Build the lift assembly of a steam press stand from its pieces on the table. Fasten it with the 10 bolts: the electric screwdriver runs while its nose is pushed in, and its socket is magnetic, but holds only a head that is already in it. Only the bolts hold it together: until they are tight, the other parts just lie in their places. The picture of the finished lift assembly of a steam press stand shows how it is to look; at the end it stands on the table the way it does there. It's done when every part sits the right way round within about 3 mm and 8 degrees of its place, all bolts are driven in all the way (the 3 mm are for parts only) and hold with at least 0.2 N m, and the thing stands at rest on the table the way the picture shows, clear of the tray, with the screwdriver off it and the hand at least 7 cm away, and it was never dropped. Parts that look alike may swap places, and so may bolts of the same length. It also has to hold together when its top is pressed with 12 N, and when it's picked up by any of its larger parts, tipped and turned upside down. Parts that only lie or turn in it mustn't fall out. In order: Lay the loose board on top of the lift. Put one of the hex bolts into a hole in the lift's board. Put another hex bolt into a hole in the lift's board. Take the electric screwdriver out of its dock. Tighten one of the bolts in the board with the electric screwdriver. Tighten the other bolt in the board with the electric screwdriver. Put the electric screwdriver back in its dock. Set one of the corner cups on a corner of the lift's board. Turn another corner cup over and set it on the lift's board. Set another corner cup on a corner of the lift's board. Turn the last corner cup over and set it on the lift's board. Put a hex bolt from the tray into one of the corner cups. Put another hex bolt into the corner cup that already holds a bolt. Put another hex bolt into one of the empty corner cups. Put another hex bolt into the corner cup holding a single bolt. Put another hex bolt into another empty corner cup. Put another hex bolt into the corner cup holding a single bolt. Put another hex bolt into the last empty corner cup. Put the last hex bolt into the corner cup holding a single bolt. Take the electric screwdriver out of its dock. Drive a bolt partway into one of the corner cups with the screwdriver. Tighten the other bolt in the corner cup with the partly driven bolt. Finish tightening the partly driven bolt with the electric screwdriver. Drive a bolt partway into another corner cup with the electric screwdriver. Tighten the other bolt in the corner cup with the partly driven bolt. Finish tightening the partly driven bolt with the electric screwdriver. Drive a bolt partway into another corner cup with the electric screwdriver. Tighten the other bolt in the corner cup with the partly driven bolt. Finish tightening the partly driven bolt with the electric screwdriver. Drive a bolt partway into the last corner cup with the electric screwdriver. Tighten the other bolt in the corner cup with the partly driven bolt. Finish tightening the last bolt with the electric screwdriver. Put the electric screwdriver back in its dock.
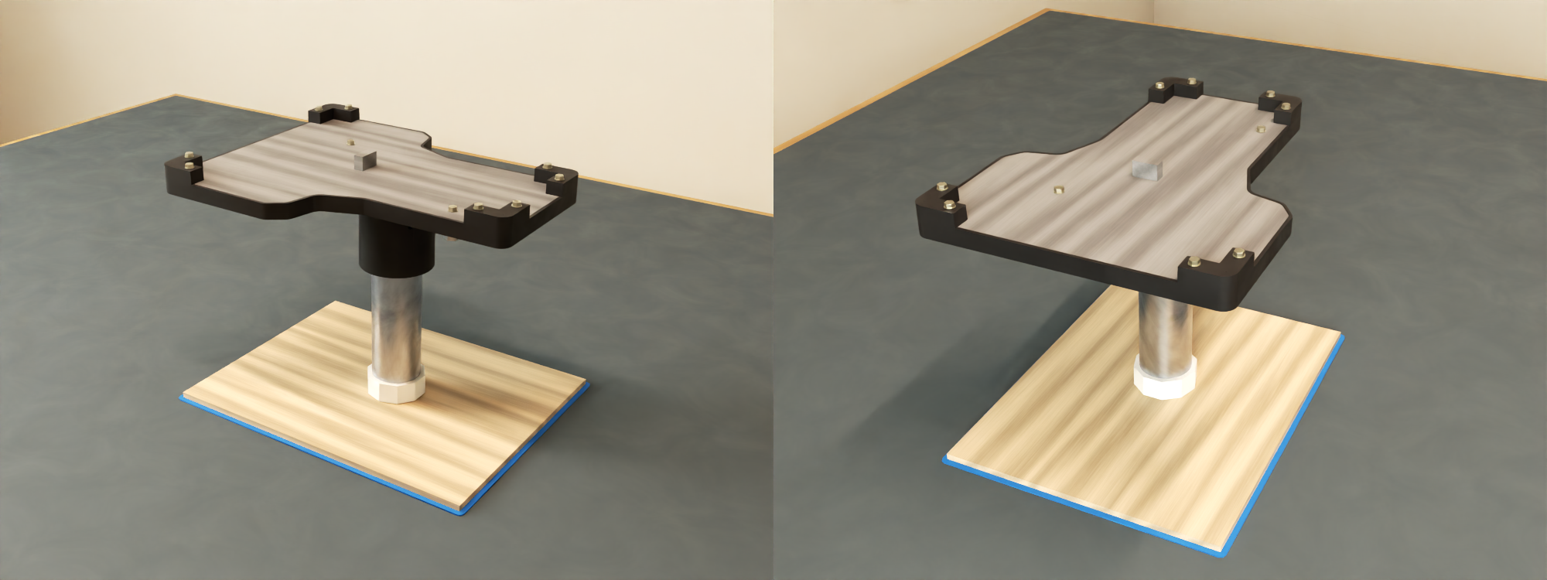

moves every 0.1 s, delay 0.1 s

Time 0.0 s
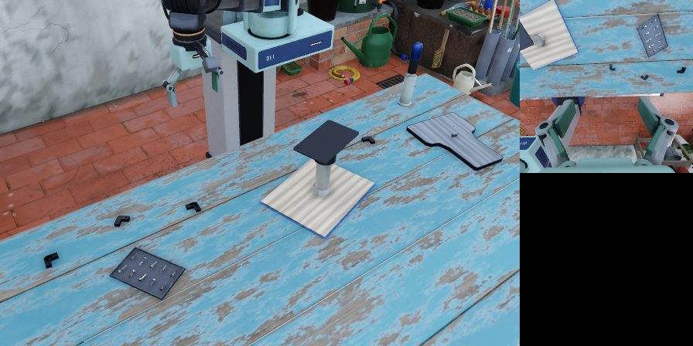C540 R464632476500600501416501446096e470583498

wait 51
R500499500
R500494500
R500486500
R500477500
R500470500e500470500
R500466500e500464500
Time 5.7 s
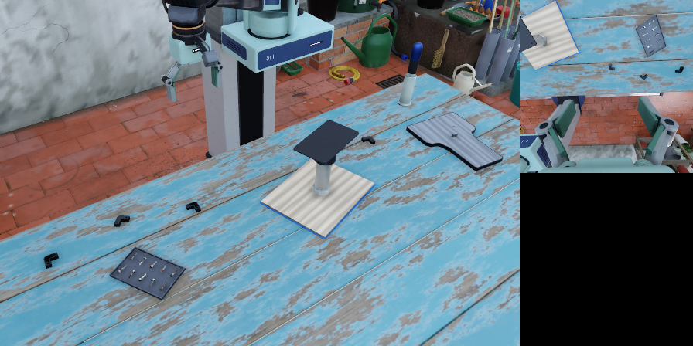C540 R464628476500600501416501446096e470579498

R500465500e500462501
R500468500e500464501
R500473500e500469501
R500480500e500476501
R500489500
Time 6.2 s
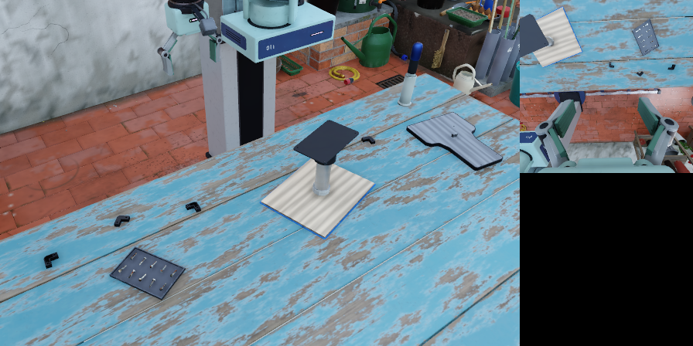C540 R464613476500600501416501446096e470565498

hold
hold
hold
hold
hold
hold
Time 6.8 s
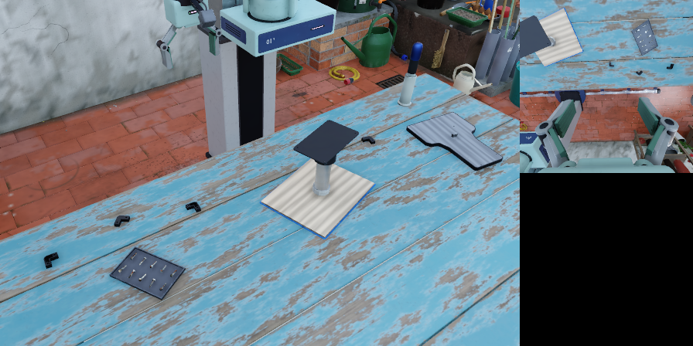C540 R464610476500600501416501446096e470562498

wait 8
R501500500
R502501500
R509505501500499500500
R517510502500498500500
R528518502499497500500
R538524503499496500500
R547530505499495500500
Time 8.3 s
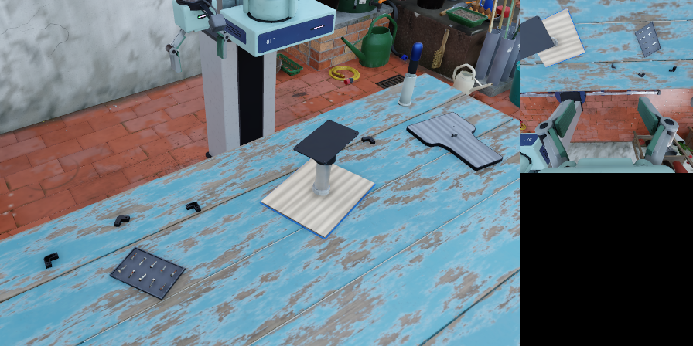C540 R470613476500600501417501444096e474565498

R553533507499495500500
R556534508499494500500
R558535508500494500500
R556535507500494500500
R554535507500494499500
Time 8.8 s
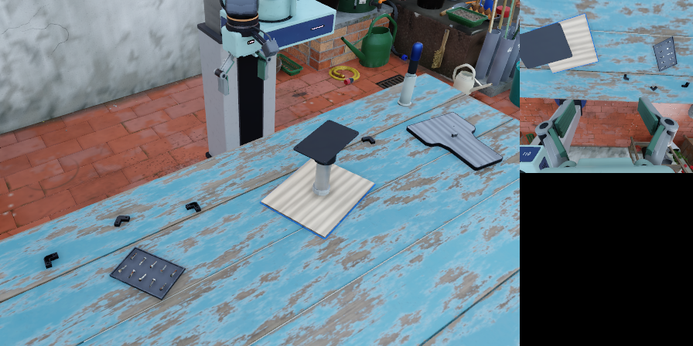C540 R493628479500600500422500437096e496578503

R552534506500493499500
R553533505500493499500
R556532505500493500500
R557533506501494500500
R555531506501494500500
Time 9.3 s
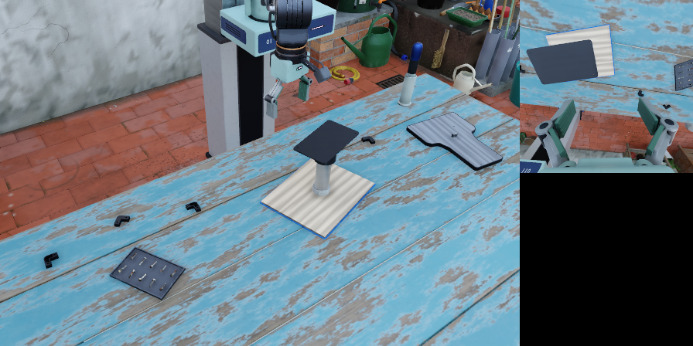C540 R518644481500600500429500429096e517592506

R549529506501494499500
R539523505500495499500
R528518504500497499500
R517511502
R509506500500499500500
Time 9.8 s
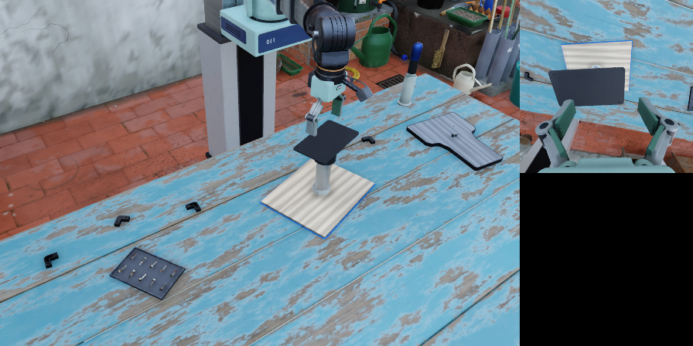C540 R539656484500600501435501424096e535603508

R504502500
hold
R500500500
hold
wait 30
R501500500500500500460
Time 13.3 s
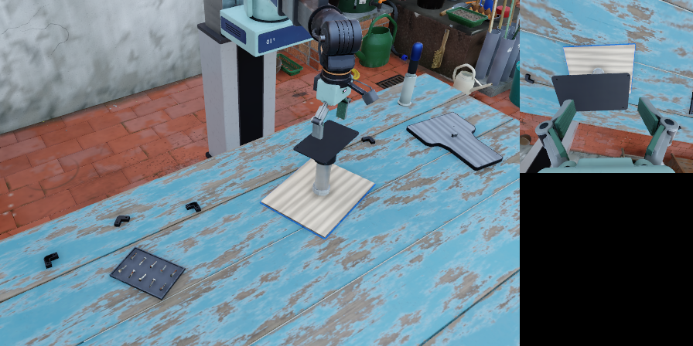C540 R541658484500600501436501423096e537604508

R502501501500500500460
R506502504500498500460
R513505509500496500461
R524508515499493499500
R535511521499489499500
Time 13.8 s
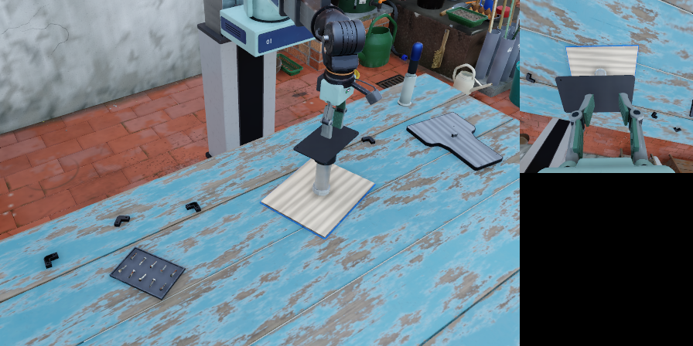C540 R545659486500600501439501421029e538605509

R544514526499486499500
R550518530499484500500
R553520532499484500500
R553519534498483499500
R553517535498483499500
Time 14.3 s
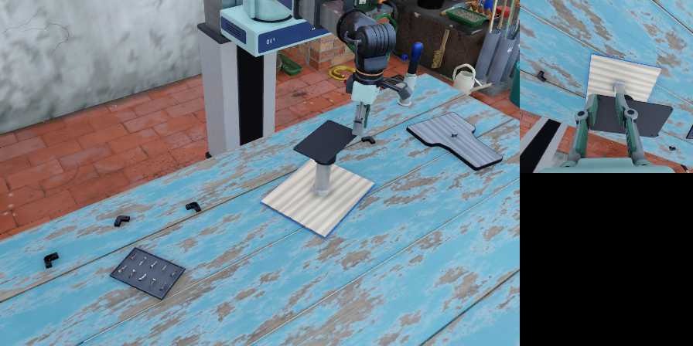C540 R566667498500600499458499409030e555611521

R552517535499482499500
R552517533499482499500
R552517531499482499500
R552519531500483499500
R553522533500484500500
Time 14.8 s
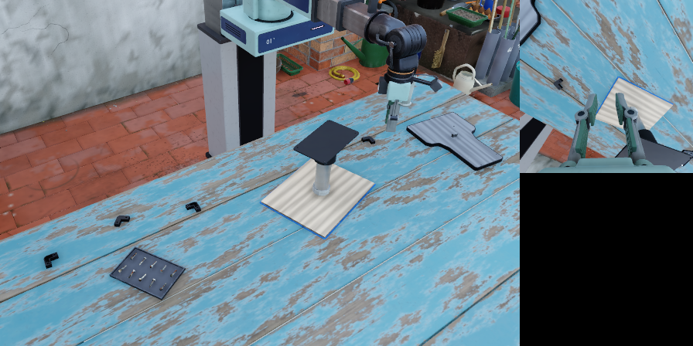C540 R590675514502600497485497401030e574617536

R554523533500485500500
R554520534501485500500
R553517533501485500500
R553516533501486500500
R553517533501487501500
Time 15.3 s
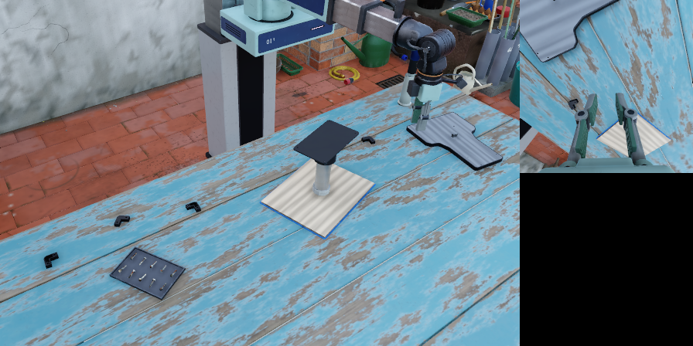C540 R614684529502600498510498401030e595625548

R554518533502487501500
R554519532501487500500
R553520533501487500500
R551520532501487500500
R548519531501488500500
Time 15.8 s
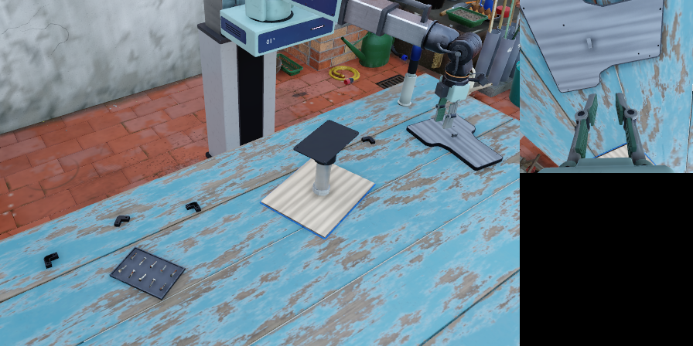C540 R639693544500600499530499405030e617633559

R541517526501490500500
R532512521501493500500
R522507514500495500500
R513503508
R505502504
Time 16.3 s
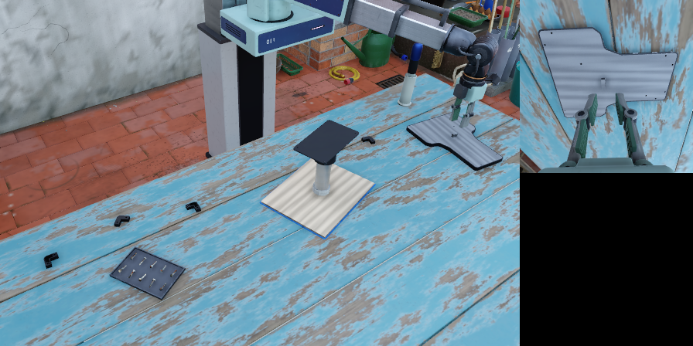C540 R655699554499600500543500410030e634639567

hold
hold
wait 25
R501500500
R501501500
R501505501
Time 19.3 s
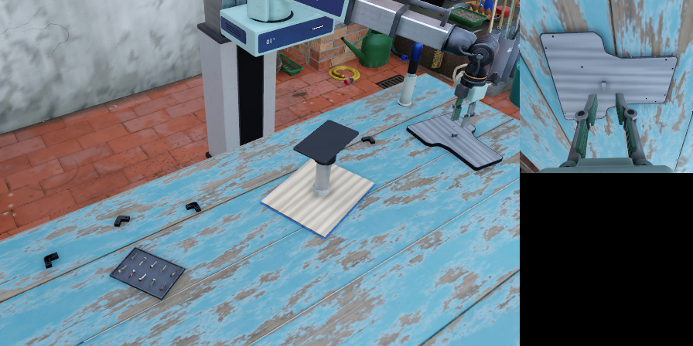C540 R656699554500600500543500410030e635639568

R501512502
R501518503
R501524504
R501524504500501500500
R501521503
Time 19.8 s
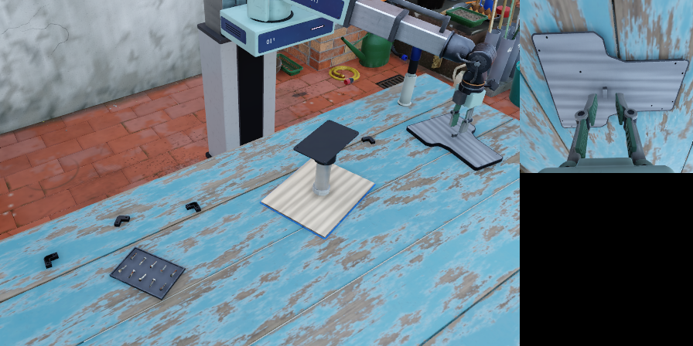C540 R656706556500600500543500410030e635644569

R500515501
R500510500
R500507500
hold
hold
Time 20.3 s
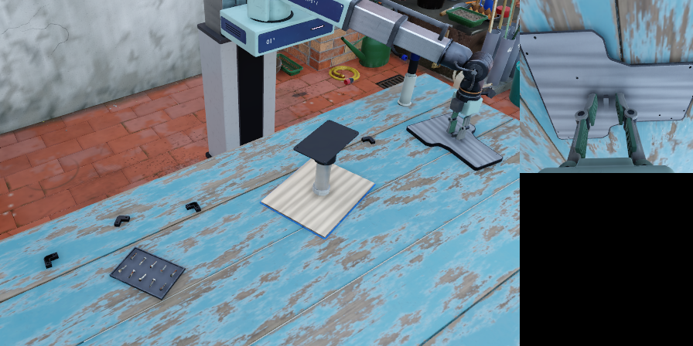C540 R656712556500600500542500409030e636650569

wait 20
R500499500
R499496500
R499491501
R499488500501500501500
R499487500
